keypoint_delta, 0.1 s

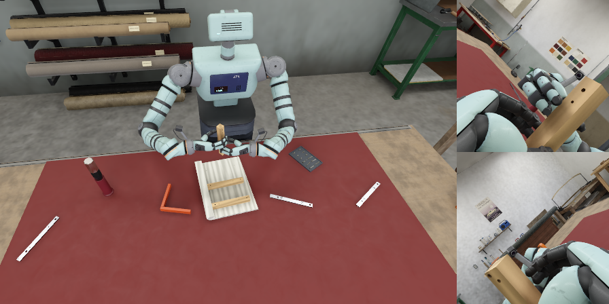R -26 707 718, 66 0 75, 75 1 -66, 45, tips 13 10 104, 20 68 105, 6 68 105. L -15 747 721, -78 0 63, 63 -6 77, 16, tips 14 -25 104, 20 -54 105, 5 -53 105. Base. Camera 981, 1 75 66, 100 -1 0

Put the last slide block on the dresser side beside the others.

R494501492496499503503499497t500500500i500500500m500499500 L500500500491501489509499511t502478492i498511497m499512495
